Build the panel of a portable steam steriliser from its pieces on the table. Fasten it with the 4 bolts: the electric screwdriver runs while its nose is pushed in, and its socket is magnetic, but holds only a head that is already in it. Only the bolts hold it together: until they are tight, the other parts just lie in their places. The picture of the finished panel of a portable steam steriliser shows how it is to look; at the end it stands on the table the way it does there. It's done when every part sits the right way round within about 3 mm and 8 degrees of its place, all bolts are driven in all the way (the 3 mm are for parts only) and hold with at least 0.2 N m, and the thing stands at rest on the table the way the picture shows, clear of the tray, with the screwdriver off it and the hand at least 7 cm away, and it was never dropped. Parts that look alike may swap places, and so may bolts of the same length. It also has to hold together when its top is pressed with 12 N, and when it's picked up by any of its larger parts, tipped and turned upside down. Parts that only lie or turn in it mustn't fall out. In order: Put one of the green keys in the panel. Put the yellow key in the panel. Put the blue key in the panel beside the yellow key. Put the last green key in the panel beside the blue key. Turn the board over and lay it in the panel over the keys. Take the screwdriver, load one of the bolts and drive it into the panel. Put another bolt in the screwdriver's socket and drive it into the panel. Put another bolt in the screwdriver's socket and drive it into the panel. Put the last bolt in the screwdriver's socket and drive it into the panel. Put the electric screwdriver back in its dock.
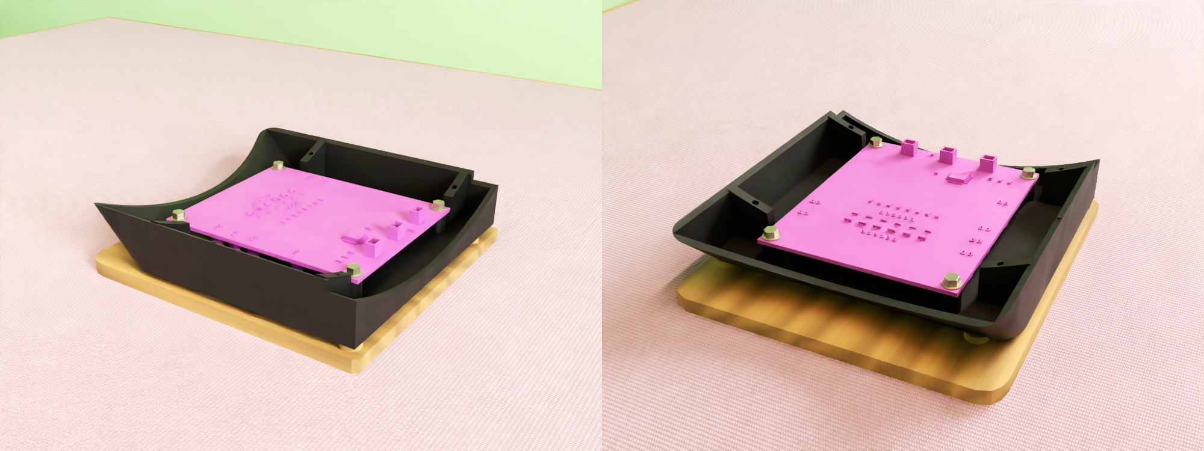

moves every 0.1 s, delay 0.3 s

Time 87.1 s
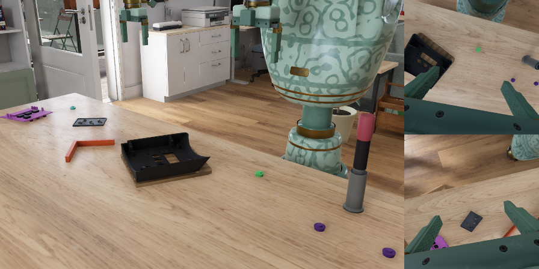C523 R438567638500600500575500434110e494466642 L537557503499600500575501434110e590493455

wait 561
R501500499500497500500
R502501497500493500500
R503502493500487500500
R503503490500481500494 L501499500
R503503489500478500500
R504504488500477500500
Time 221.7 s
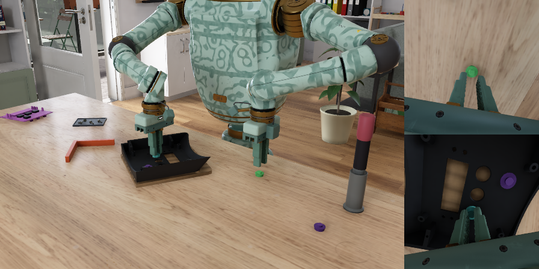C523 R469630521500600500435500424010e436564584 L544628498500600499566501575019e612551493

R500482501
R500497501
R500510501
R500513501
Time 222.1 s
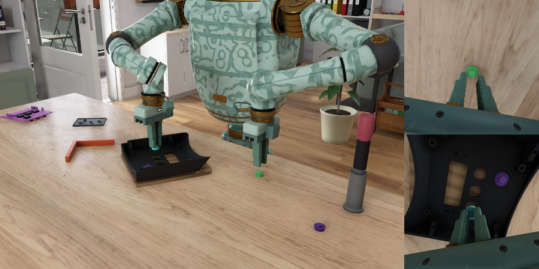C523 R469622520500600500435500424010e435560583 L544628498500600499566501575019e612551493

R500510501
R500505501
hold
hold
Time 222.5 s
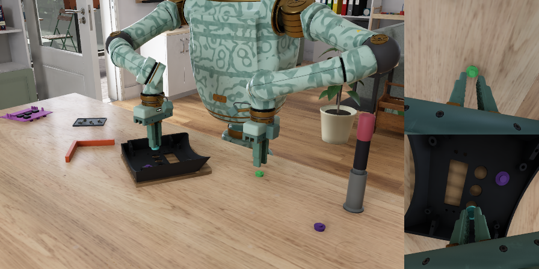C523 R469624521501600501435501424010e435560584 L544628498500600499566501575019e612551493

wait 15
R500501500
R500503501
R501506501
R501508501
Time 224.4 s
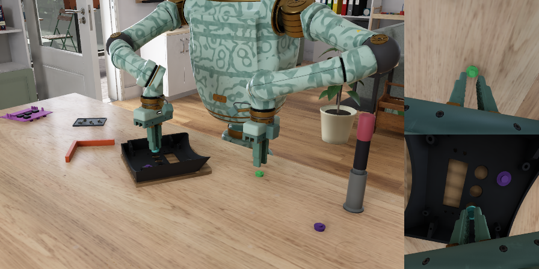C523 R469626521501600501435501424010e435561584 L544628498500600499566501575019e612551493

R500508501
R499507501
R499505501
R500504500
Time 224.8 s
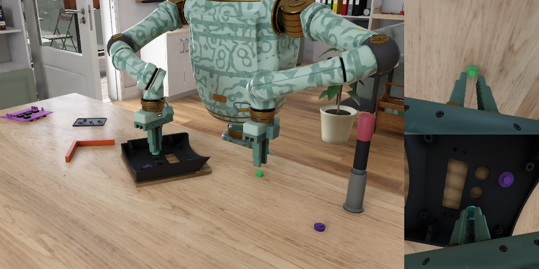C523 R469628521501600501435501424010e436563584 L544628498500600499566501575019e612551493

R500503500
R500502500
hold
hold
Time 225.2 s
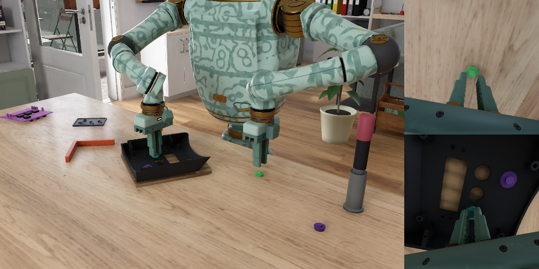C523 R469631521501600501435501424010e436564584 L544628498500600499566501575019e612551493

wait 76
R499500501
R499498500500500500514
R499498500500500500508
R500498500
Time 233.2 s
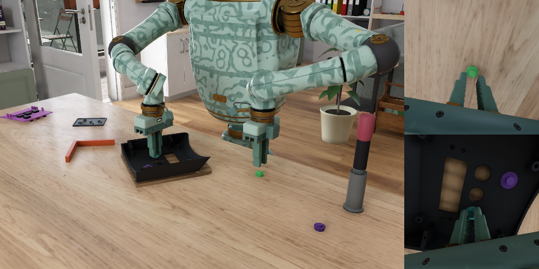C523 R469631521500600501435501424010e436564584 L544628498500600499566501575019e612551493

R500494501 L500502501
R500488500 L501505501
R498479501 L501508501
R495471502 L501510502
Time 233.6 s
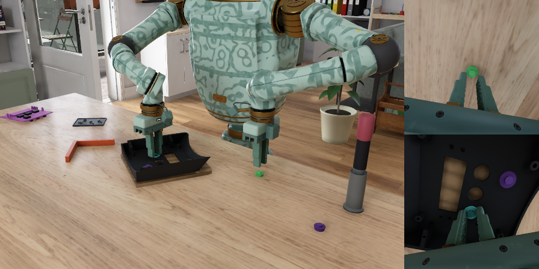C523 R468631521501600501435501424018e436564584 L544628498500600499566501575019e612551493

R486472509 L501510502
R477478517 L501509500500500501500
R470483522 L500506500
R465486525e475493530 L499503500500500500481
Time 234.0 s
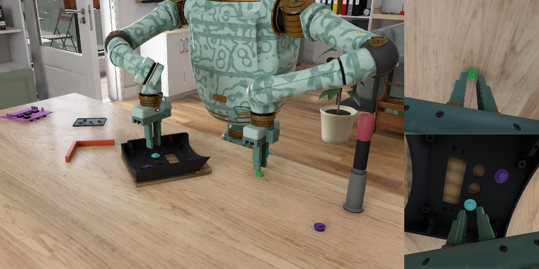C523 R467622521500600500435500424018e433559584 L544632499500600499566501575019e611552493

R464487528500501500500
R464487529
R465487528
R466487527
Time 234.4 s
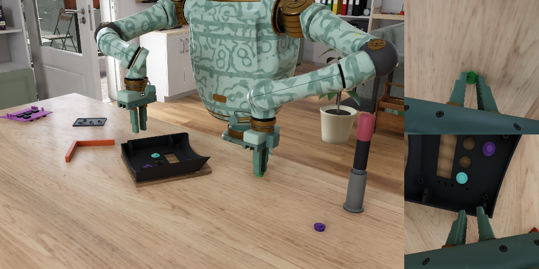C523 R455614530500600500435500424018e423554594 L544635499500600499566501575019e611554493

R473490521
R482493514
R491496508
R497498503
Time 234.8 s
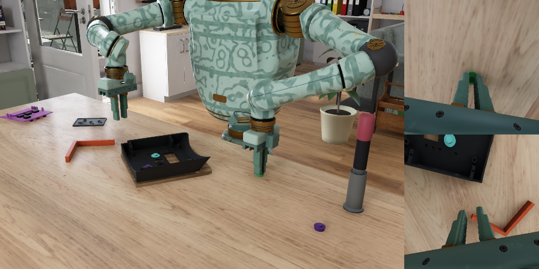C523 R439608542501600499434500425018e413549610 L544635499500600499566501575011e611554493

hold
hold
hold
hold
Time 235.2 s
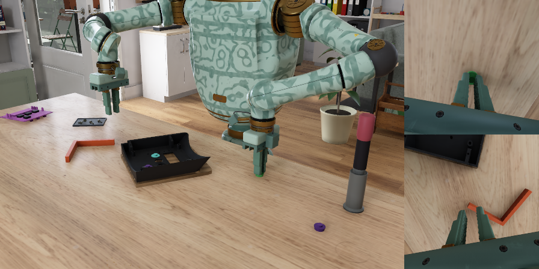C523 R433606546501600500434500425018e411547614 L544635499500600499566501575011e611554493

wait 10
R498499502 L500497500
R492499506 L500491500
R484499513 L498482501
R476499523 L493472502
R474499525 L485469504
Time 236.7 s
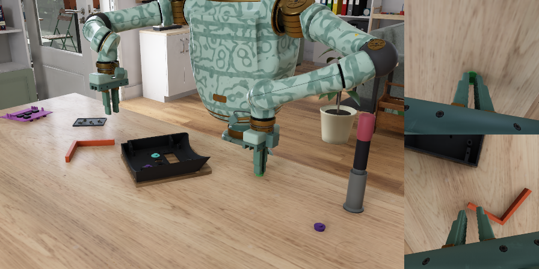C523 R433606546500600500434500425018e411547614 L544634498500600499566501575011e611554493

R480499519 L472472507
R488500511 L463476510
R495500505 L460477510
L459477510
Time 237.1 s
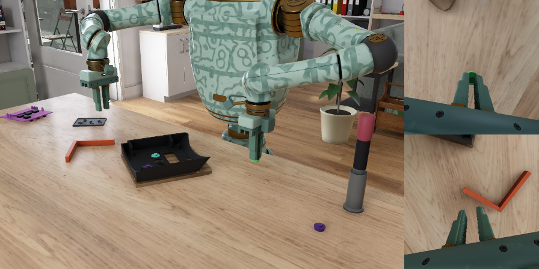C523 R423606555500600500434500425018e408546624 L539622500500600499566501575011e610551492

L457478512
L455481511
L455486509
L455495509
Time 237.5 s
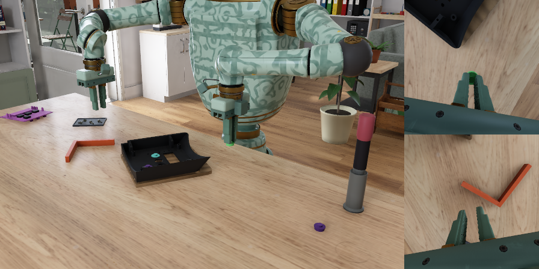C523 R421606557500600500434500424018e408545627 L521612504500600499566501575011e593551486

L453506510
L452513511
L451515512
L453516511
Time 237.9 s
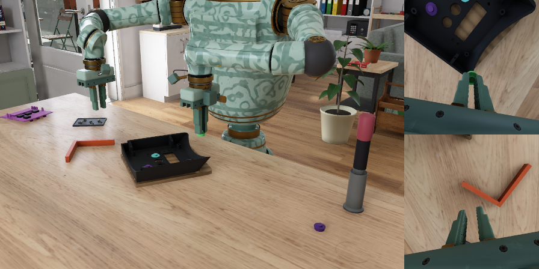C523 R421606557500600500434500425018e408545627 L500608508501600499566500575011e571551484

L458517510
L469519508
L482522505
L492522502
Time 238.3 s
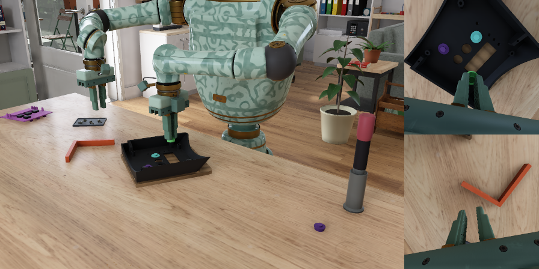C523 R420606557500600500434500425018e408545627 L479615512501600499566500575011e550555490

L499518500
L501512499
hold
L501501500
